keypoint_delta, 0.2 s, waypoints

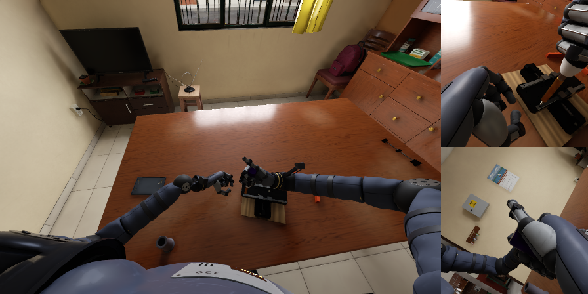R 72 456 224, -73 -26 -63, -63 -10 77, 0, tips 64 98 78, 21 33 76, 5 30 68, -11 28 62, -27 36 69. L 51 623 277, 72 61 -33, -41 0 -91, 3, tips 17 -34 107, 18 -60 108, 6 -43 74, -10 -41 66, -21 -39 59. Base. Head 9 50. Camera 693, 0 77 64, 100 0 0

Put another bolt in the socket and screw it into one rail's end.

R499501499500501500500501500t501498502i500500494m500503494r500503496l500501497 L500500500502500504498500496t500500500i500500500m500500500r500500500l500500500 B500500500 E500500
